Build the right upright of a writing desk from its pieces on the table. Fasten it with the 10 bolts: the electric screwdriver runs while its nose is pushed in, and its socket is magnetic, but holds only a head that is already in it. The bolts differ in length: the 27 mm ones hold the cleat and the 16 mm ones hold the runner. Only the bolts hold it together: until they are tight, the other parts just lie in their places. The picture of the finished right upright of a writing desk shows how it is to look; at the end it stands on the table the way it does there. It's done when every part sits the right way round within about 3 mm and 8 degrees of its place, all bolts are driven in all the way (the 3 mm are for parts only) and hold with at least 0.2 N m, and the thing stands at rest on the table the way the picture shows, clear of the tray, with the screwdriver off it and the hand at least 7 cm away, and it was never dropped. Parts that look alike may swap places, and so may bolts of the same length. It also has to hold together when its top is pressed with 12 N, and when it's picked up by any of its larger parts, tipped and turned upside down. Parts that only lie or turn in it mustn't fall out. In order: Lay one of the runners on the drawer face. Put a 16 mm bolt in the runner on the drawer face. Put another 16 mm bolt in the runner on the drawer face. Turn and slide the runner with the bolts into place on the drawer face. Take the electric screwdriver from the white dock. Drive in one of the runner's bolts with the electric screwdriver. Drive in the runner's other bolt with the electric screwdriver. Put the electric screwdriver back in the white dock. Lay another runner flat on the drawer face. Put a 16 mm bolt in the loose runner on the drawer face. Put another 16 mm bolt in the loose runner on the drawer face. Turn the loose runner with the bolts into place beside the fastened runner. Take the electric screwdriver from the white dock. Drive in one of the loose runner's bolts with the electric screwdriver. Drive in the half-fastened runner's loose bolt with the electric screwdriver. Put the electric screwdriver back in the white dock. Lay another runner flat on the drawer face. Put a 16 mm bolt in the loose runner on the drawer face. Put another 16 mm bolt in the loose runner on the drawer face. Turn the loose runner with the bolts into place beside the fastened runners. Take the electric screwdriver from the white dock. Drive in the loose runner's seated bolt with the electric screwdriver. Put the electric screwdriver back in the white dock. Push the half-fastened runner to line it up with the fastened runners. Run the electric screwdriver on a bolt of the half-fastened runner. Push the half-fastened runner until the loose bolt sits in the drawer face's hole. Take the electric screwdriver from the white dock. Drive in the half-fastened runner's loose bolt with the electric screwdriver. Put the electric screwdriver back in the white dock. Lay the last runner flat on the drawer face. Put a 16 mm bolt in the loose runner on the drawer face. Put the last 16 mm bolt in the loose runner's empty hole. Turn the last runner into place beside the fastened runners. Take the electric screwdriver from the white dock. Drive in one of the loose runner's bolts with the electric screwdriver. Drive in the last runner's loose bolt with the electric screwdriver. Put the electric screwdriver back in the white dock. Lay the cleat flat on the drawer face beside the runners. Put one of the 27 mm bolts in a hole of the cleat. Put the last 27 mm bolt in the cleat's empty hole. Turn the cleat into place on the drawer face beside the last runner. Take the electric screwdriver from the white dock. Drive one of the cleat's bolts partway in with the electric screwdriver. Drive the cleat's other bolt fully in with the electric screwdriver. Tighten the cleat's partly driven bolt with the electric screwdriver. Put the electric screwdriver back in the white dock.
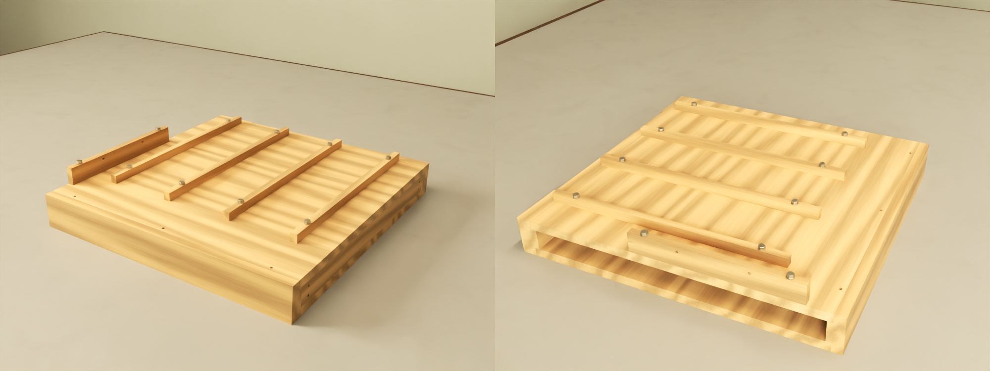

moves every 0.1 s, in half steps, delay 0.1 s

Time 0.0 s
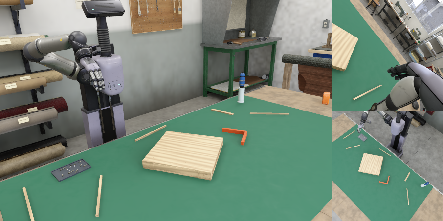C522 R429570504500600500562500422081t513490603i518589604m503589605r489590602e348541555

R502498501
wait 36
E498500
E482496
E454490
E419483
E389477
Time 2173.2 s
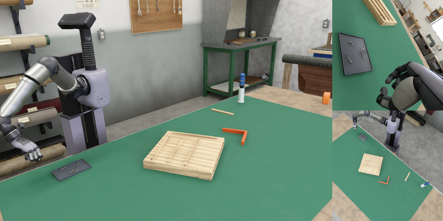C522 R362639477500600500596500472003t515528590i515551592m505536562r492534556e372552529

R498416501
R498414501
R501428502
R501452502
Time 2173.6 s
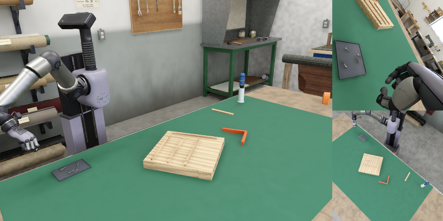C522 R361627477500600500596500472003t515528590i515551592m505536562r492534556e374548533

R501474502
hold
hold
hold
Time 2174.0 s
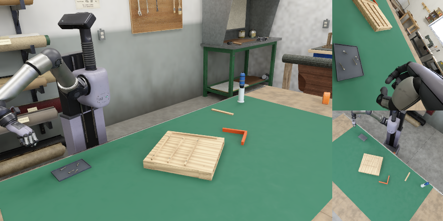C522 R361623476500600500596500472003t515528590i515551592m505536562r492534556e374546535

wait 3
R505502504504500500500
R511508507508500498500
R519512512514502496500
R526518515520502497500e496510490
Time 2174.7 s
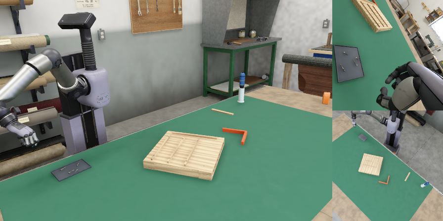C522 R362623477501600502596500472003t515528590i515551592m505536562r492534556e374546535

R531522521526502496500
R537526526533502496500e490514487
R544530529540502497500e489516486
R549530534546502498500e487518482
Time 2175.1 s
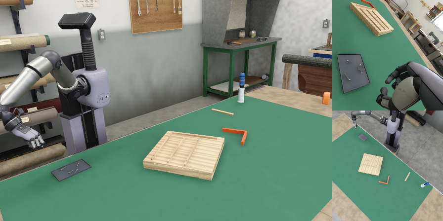C522 R367627481503599517596502471003t515528590i515551592m505536562r492534556e374548533

R554532538548504499500e487520482
R557530543553504503500e487524480
R558528544557504505500e485526479
R559526546559504508500e485528479
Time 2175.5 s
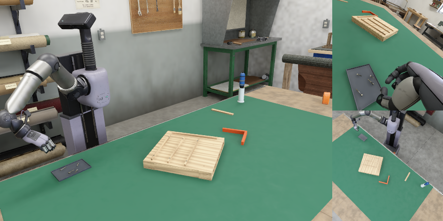C522 R376632487504590543595510471003t515528590i515551592m505536562r492534556e372550531

R559524546561504515500e484530477
R560520548561504519500e484532477
R558514544561504526500e482534478
R556508541558504530500e479536478
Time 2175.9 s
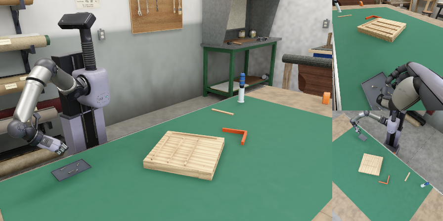C522 R385635495499571570593526475003t515528590i515551592m505536562r492534556e370555527

R552504536555506537500e478538479
R549500531549508542500e478538479
R548496525542510549500e477538481
R545492517535512554500e475540482
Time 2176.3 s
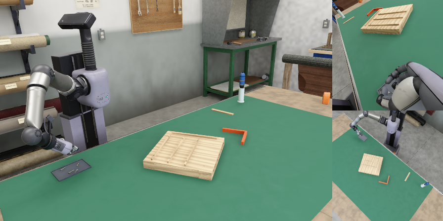C522 R393635502489546588585551484003t515528590i515551592m505536562r492534556e367560524

R544490506528516558500e473542483
R540488497522522559500e471546483
R541488487515528559500e468550482
R539492479511536549500e463558483
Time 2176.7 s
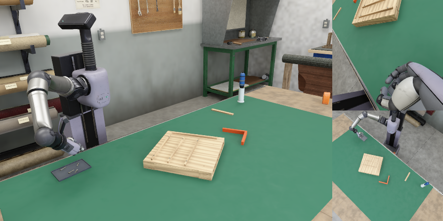C522 R399633503485527595564576488003t515528590i515551592m505536562r492534556e363567521

R535498474512540535500e459568483
R525506473515542517500e454580486
R512516478521542499500e445588491
R494524487528542488500e436594499
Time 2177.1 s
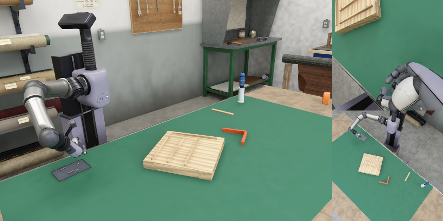C522 R405633499501518598546587484003t515528590i515551592m505536562r492534556e357577519

R473530498534542486500e426592510
R450532510536540494500e418584522
R432530518537540508500
R417522525537540522500e405556544
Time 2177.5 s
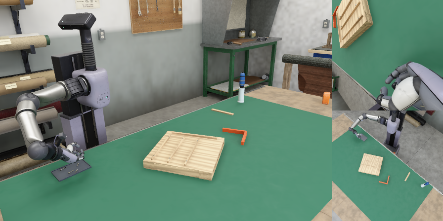C522 R402638498523500597547587489003t515528590i515551592m505536562r492534556e347591519

R406514527535540535500e404536554
R394506525532542548500e407516562
R382500518529546562500e410494567
R371496508525554579500e415474568
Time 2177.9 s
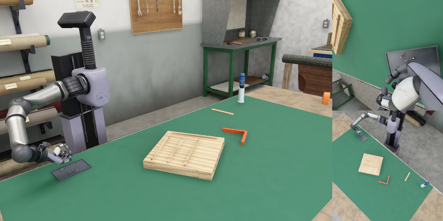C522 R388640501546489588528596498003t515528590i515551592m505536562r492534556e331598527

R362490497521562595500e425454569
R359482488518570606500e436438565
R363478483514574611500e453428557
R368474480511576610500e468424550
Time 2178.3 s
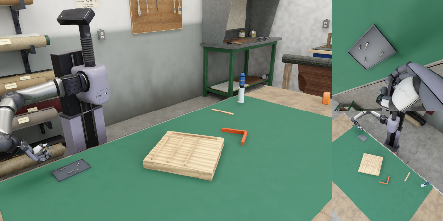C522 R367639500573510567479597509003t515528590i515551592m505536562r492534556e319593538

R373468477505578607500e482424544
R377458472498578607500e495422538
R382450469491576604500e510422531
R390446466485570598500e524424523
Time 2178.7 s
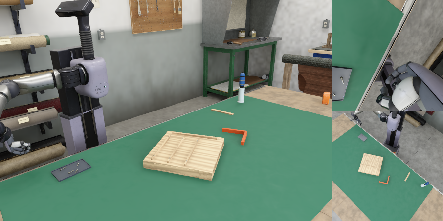C522 R347636495577554535436571530003t515528590i515551592m505536562r492534556e313581546

R402450466482560589500e539430514
R414456466481548580500e553442505
R424464467483536572500e562456497
R432472469487526562500e567468491
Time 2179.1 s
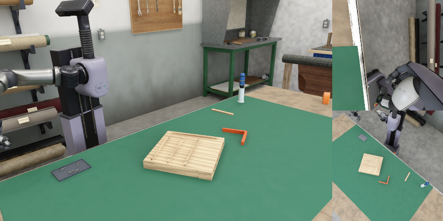C522 R329630489549587508422539549003t515528590i515551592m505536562r492534556e312569548

R439484469489516554500e566480485
R444492473493508546500e562490483
R449498478496504540500e554498481
R452500483499500533500
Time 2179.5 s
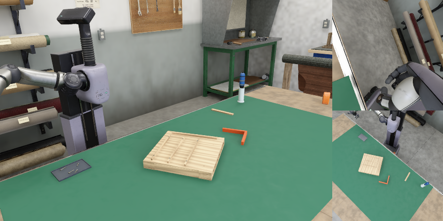C522 R318628484522598499419519555003t515528590i515551592m505536562r492534556e319563545

R458502486500500531500
R462502488501498525500e523502481
R469506491501498521500
R475504494502498515500
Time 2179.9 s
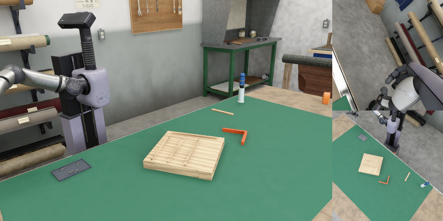C522 R310629481506600499417506555003t515528590i515551592m505536562r492534556e325563543

R483502496502498511500
hold
hold
hold
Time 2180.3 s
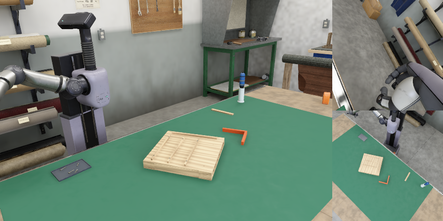C522 R307629480501600500416501554003t515528590i515551592m505536562r492534556e326563541

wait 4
R501500502
R501516502
R501540502
R503560501
R502572499
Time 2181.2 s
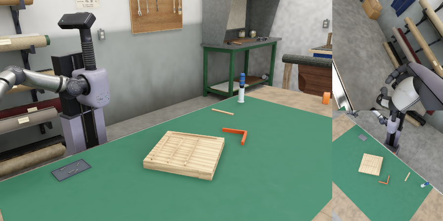C522 R307632480501600500416500554003t515528590i515551592m505536562r492534556e326564540

R501560502
R501538502
hold
hold
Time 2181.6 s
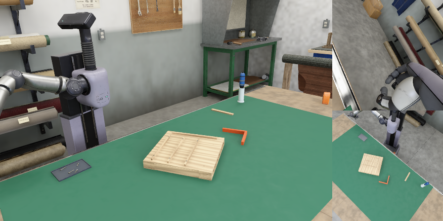C522 R307641480501600500416500554003t515528590i515551592m505536562r492534556e326568538

hold
hold
hold
B499502504
B496509516
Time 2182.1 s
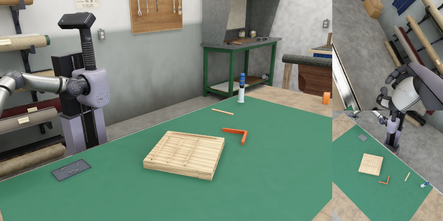C522 R307642480501600500416500554003t515528590i515551592m505536562r492534556e326568538

B490518534
B485526550
B483531559
B482533560
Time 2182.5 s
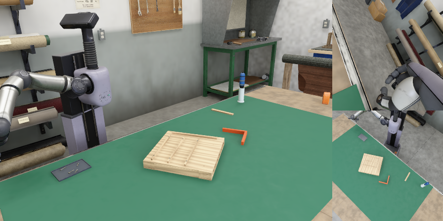C522 R322642482501600500411500546003t515528590i515551592m505536562r492534556e335568541

B484529555
B488522543
B493513526
B497507513
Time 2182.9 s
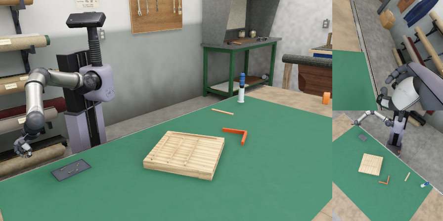C522 R348642489500600500405500531003t515528590i515551592m505536562r492534556e351569549

B498510516
B496519532
B493529549
B491535558
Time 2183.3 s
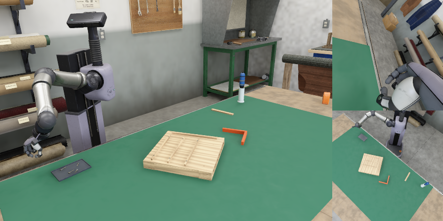C522 R358643491501600501403500525003t515528590i515551592m505536562r492534556e359568553

B491536560
B492532555
B493525543
B496515525
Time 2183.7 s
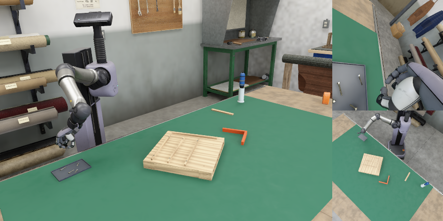C522 R388642506500600500400500508003t515528590i515551592m505536562r492534556e377568565

hold
hold
hold
hold
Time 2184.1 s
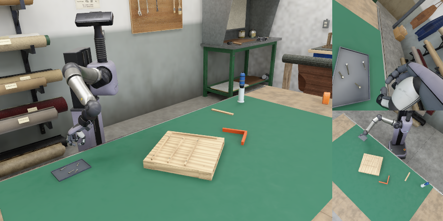C522 R394642510500600501400500503003t515528590i515551592m505536562r492534556e381569569

hold
hold
hold
hold
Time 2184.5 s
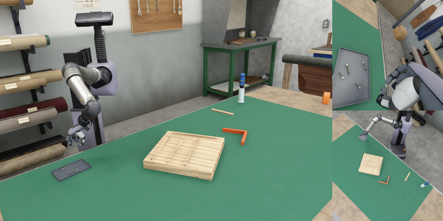C522 R394642510500600501400500503003t515528590i515551592m505536562r492534556e381568569

hold
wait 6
R500514502
R496536502
R494564502
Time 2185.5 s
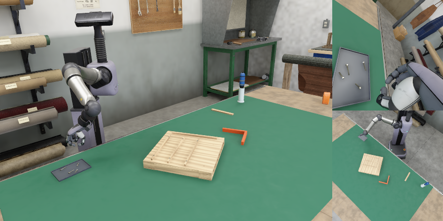C522 R394643510500600501400500503003t515528590i515551592m505536562r492534556e381569569

R492582502498502500500
R494582502
R494570502
R494548504
